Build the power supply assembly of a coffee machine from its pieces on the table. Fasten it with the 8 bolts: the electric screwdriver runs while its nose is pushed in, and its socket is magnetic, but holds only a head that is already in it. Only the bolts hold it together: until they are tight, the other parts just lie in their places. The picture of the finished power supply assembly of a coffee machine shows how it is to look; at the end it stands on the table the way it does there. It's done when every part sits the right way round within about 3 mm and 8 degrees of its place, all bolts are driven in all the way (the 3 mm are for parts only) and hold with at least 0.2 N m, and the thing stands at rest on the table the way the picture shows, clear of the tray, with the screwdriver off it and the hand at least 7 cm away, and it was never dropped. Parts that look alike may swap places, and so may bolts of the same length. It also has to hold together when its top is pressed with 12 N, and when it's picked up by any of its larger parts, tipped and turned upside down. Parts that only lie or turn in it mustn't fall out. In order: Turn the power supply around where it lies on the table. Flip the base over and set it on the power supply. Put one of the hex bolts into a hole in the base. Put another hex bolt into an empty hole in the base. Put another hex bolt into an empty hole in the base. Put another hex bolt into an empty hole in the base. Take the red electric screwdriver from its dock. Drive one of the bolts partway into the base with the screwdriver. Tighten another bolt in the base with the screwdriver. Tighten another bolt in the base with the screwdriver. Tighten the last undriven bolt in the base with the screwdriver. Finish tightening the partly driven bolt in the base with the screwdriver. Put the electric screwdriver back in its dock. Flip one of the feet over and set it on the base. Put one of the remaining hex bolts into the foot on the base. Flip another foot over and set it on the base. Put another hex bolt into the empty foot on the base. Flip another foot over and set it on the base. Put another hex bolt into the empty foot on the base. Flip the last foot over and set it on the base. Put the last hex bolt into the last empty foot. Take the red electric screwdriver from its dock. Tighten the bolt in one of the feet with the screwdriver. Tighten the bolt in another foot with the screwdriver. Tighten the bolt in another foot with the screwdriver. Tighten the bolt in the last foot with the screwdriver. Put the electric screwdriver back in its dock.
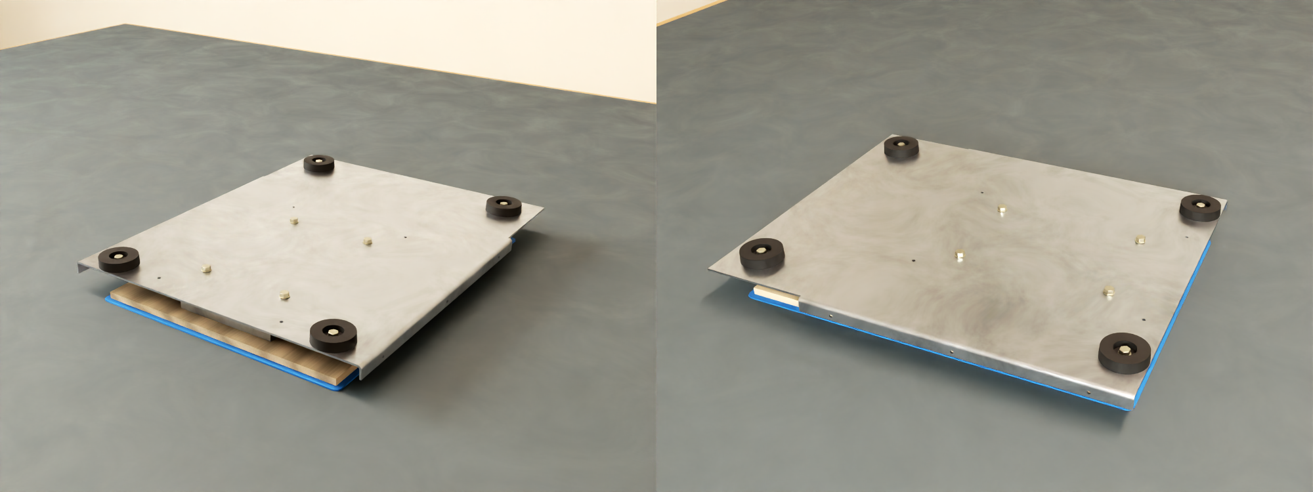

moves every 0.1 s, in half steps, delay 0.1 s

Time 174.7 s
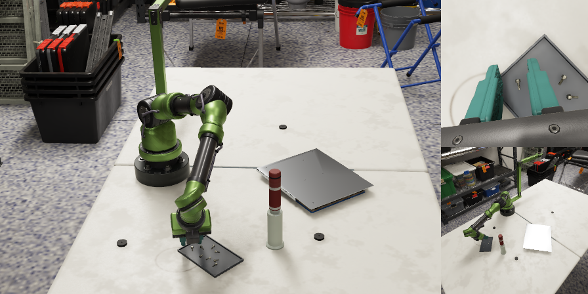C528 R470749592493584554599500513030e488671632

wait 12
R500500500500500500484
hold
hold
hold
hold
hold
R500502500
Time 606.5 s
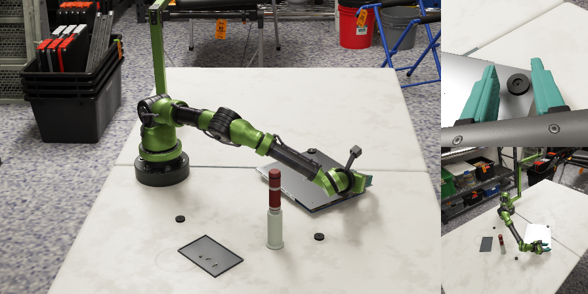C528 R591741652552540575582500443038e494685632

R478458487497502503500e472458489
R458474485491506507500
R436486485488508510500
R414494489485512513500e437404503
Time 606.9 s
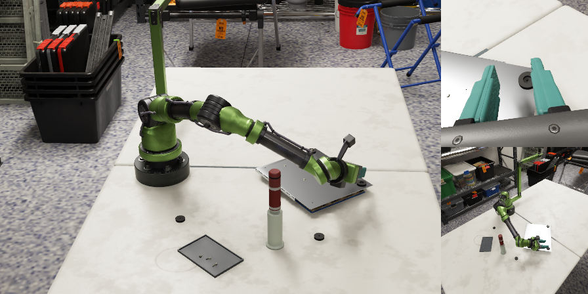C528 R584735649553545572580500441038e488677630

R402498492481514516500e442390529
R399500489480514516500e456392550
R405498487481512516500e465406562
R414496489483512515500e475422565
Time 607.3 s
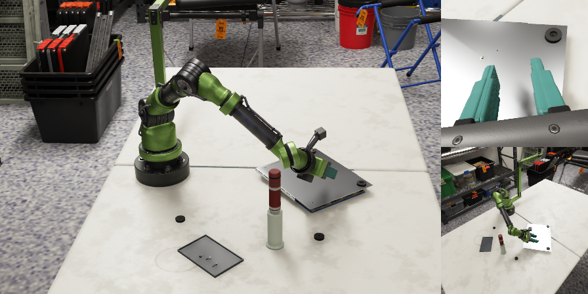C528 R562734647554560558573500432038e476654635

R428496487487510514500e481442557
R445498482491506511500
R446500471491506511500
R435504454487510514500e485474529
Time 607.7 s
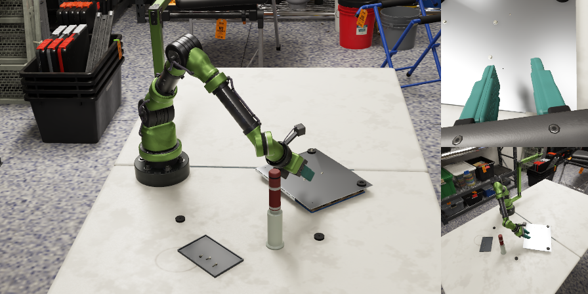C528 R547734643552570548568500427038e470641647

R424504444486512516500
R419500440484512519496
R414500437485514521500
R416502436485514521500e489482526
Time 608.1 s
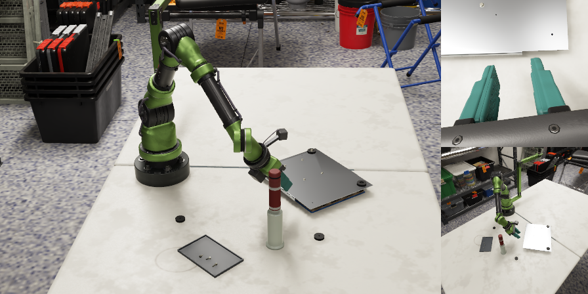C528 R530734631546581535561500421038e466635653

R418504436485514521500
R416506438485514521496
R414508439486514523500
R415506443487514522500
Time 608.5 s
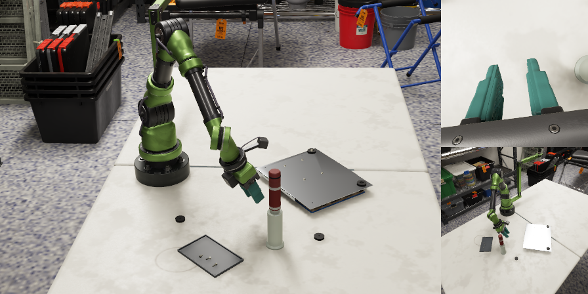C528 R511735617536591521551500414030e462632657

R426506444489512520500
R442510441489512520500
R456520431489512522500
R464526417489514522500
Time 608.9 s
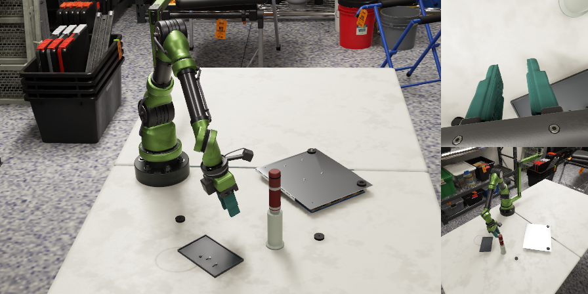C528 R495737604522597510543500410030e462632656

R466530408490514524500
R464532406490514524500
R468534422491512521500
R476534444494508516500
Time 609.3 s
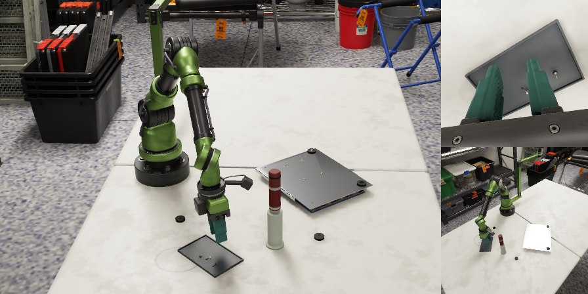C528 R486745582504600502532500405030e471643644

R486530466496504509500
R494526485
R497518497
hold
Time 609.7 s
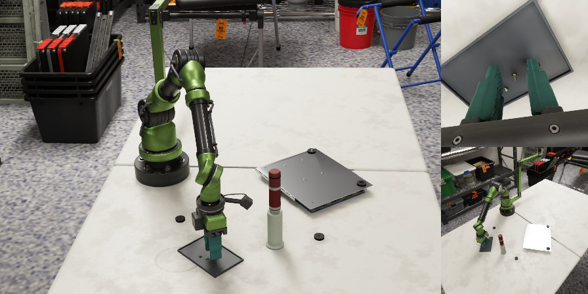C528 R484750578500600500530501405030e473647640

R502502499
hold
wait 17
R500500500500502500485
hold
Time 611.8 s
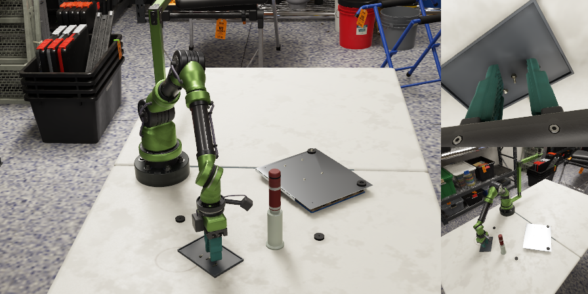C528 R485751578500600500530500405030e473648640

R500500500500500500500
hold
hold
hold
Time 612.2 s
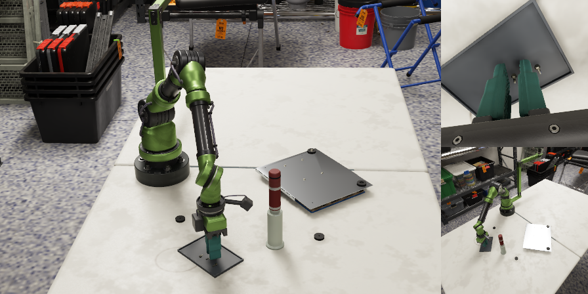C528 R485751578500600500530500405015e473648640

hold
R501504502
R501508504500504500500
R501512504
R501512502
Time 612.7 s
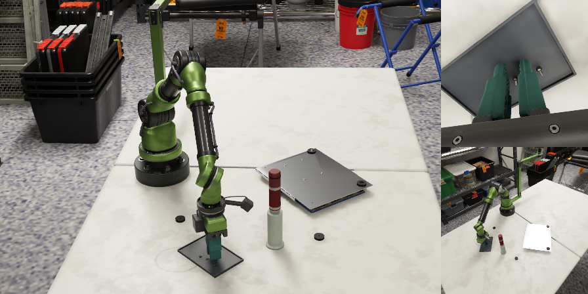C528 R485752578500600500528500404015e473648640

R500510500
R500508500
hold
R500502500500500500486
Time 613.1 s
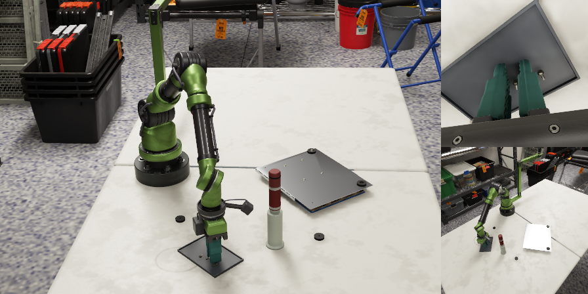C528 R485754578500600500528500404015e474649639

hold
hold
hold
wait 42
R501496502
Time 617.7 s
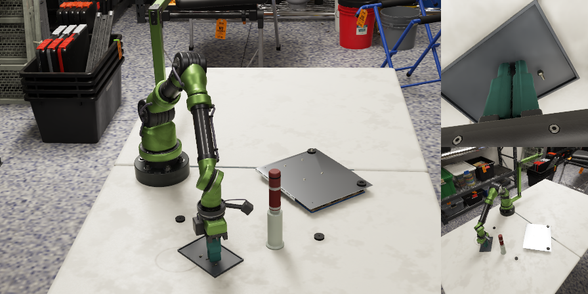C528 R485754578500600500528500404006e474649639

R501486502
R503472510501502498500
R509462525504502493500
R520460548508502485500
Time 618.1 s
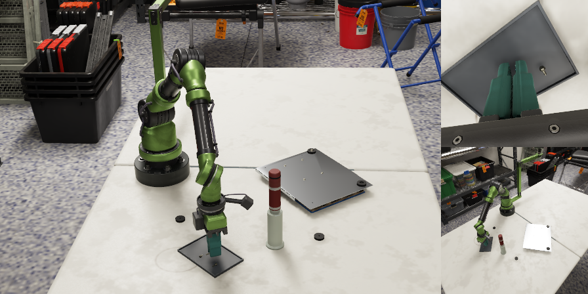C528 R485750580501600501527500404006e473647641

R531464574512504476500
R537466589515506471500
R537464596517506470500
R538468593517504470500
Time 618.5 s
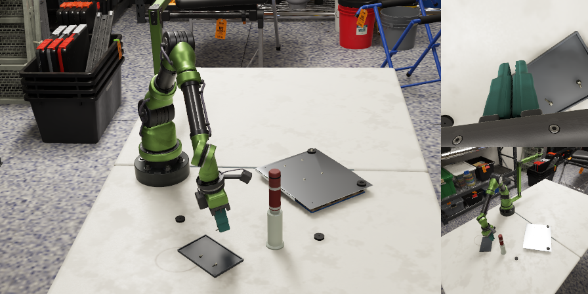C528 R492741597520598509524504403006e467638649

R540476582513502473500
R551486571512498476500e494486524
R570492564512494476500
R584496562512492476500
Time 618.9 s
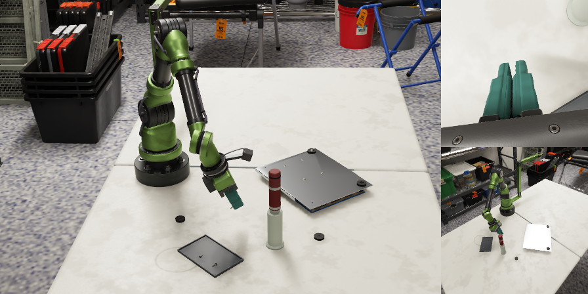C528 R503737614539590518526508404006e462632658

R588498563512490476500
R590498562511490474500
R589494560511490474500
R589494560512492476500
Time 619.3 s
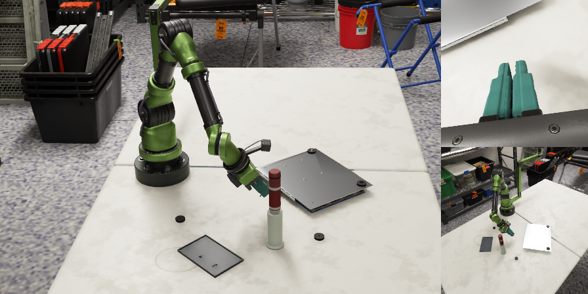C528 R523736628553579529534511407006e465633657

R589496560512492476500
R591496560510492476500
R595496559510494476500
R599496549510494476500
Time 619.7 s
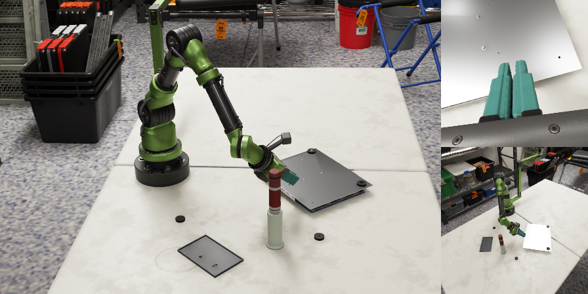C528 R546735643566564540543512410006e472638653

R598494533508496475500
R600496522505500474500
R602500517503504474500e538546471
R602502515503504474500
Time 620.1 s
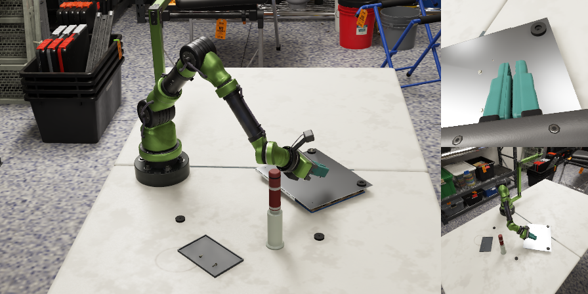C528 R566734648574551543546508412006e479644649

R599500514503504474500
R591500512504506476500
R577502508502506479500
R554512501500504485500
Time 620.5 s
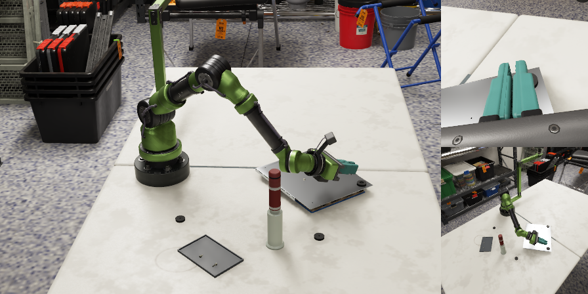C528 R587735651584535542544502410006e488655644

R529522500500502492500
R510526499
R502522499
R500514500
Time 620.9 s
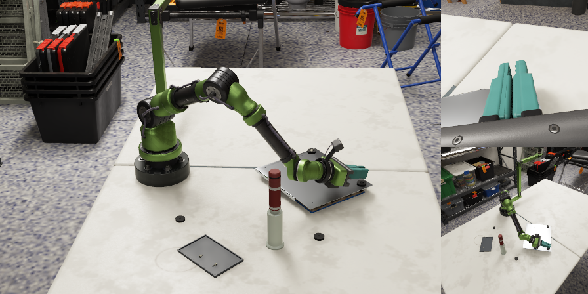C528 R592739652586530541543500410006e493663642

R500510500
R500506500
hold
hold
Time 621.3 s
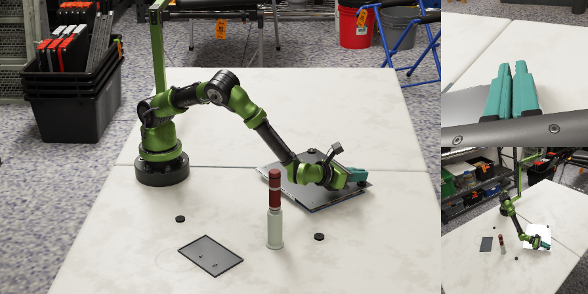C528 R592741652586531541543500410006e494665641

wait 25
R499502498
hold
R499504498
R500504500
R500504500
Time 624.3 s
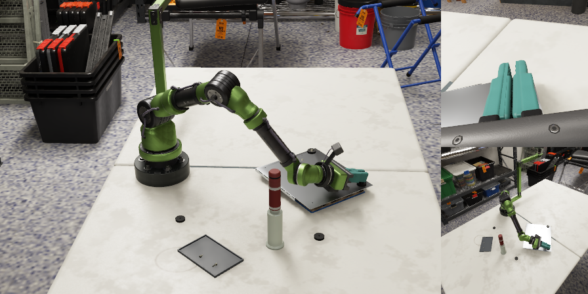C528 R592742652586531541543500410006e494665641

R500504500
hold
R500502500
R500502500
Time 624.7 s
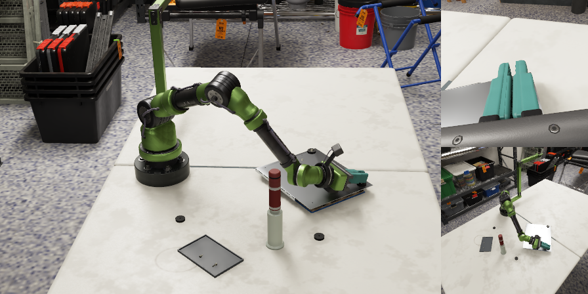C528 R592742652586531541543500410006e494666641

R499502498
R499502498
hold
hold
hold
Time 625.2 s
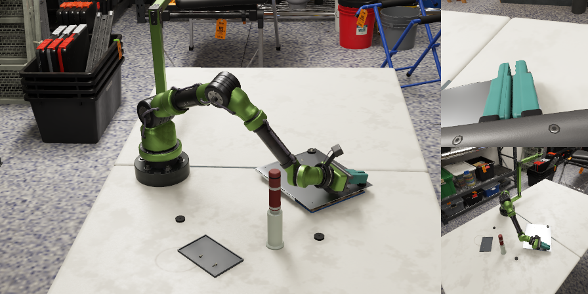C528 R592742651586530541543500410006e494666641

R501502502
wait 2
R499500504
hold
R499500502
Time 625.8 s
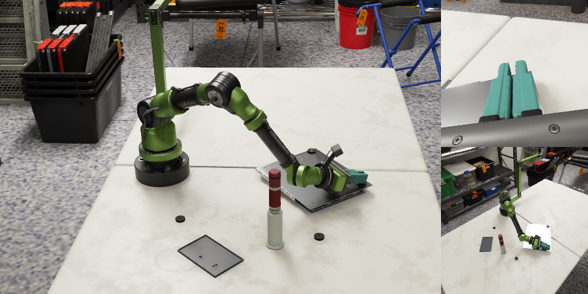C528 R592743652586531541543500410006e494666641

R499502498
hold
R501500498
R502500499
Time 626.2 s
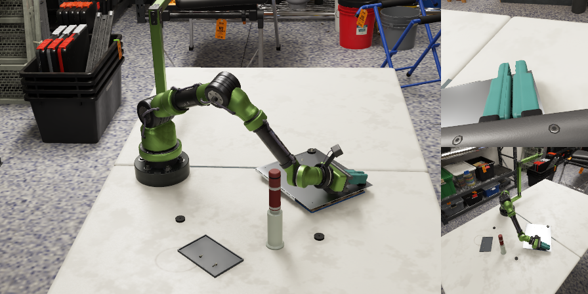C528 R592743652586531541543500410006e494666641

R502500501
R501500502
R499500502
hold
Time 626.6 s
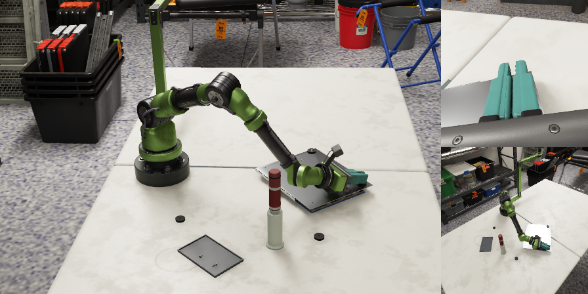C528 R592743652586531541543500410006e494666641

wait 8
R500500500500500500524
hold
hold
hold
hold
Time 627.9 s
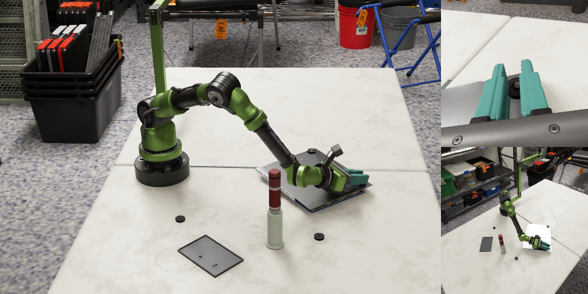C528 R592743652586531541543500410024e494666641

hold
hold
hold
hold
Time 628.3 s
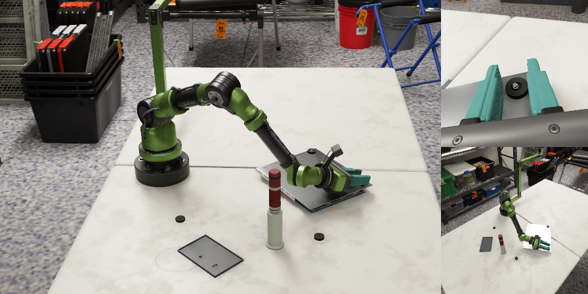C528 R592743652586531541543500410030e494666641

hold
hold
hold
hold
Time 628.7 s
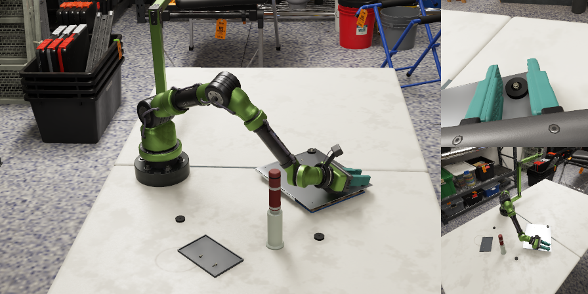C528 R592743652586531541543500410030e494666641

hold
hold
hold
hold
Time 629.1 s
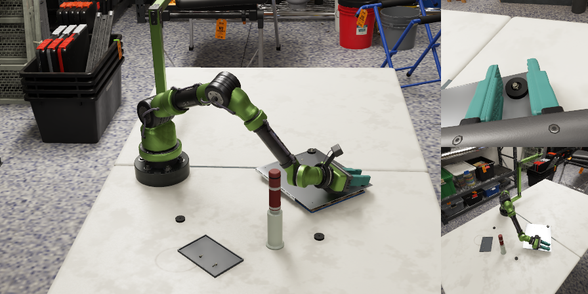C528 R592743652586531541543500410030e494666641

hold
hold
hold
hold
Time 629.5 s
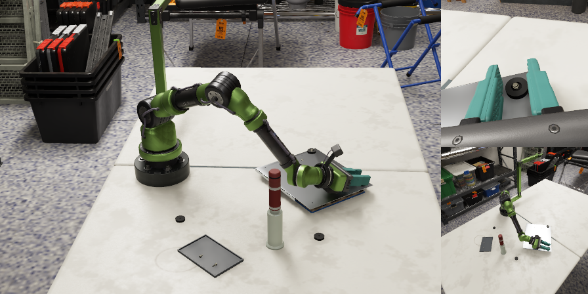C528 R592743652586531541543500410030e494666641

hold
hold
hold
hold
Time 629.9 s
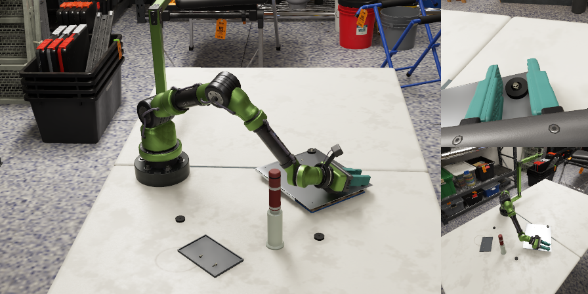C528 R592743652586531541543500410030e494666641

hold
hold
hold
hold
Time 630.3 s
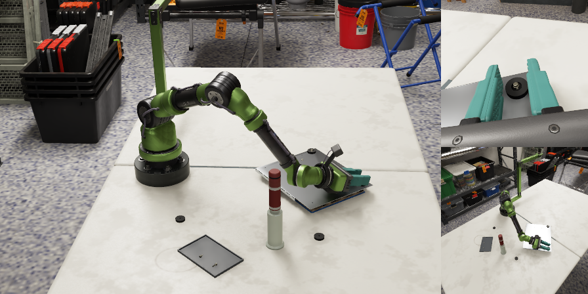C528 R592743652586531541543500410030e494666641

hold
hold
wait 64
R498494499
R498482499
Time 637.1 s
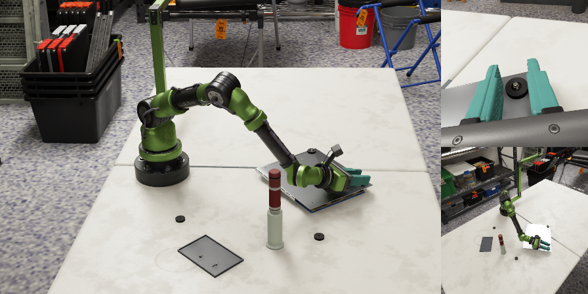C528 R592743652586531541543500410030e494666641

R493466496
R486452494
R484460488498498507500
R485482483492496515500
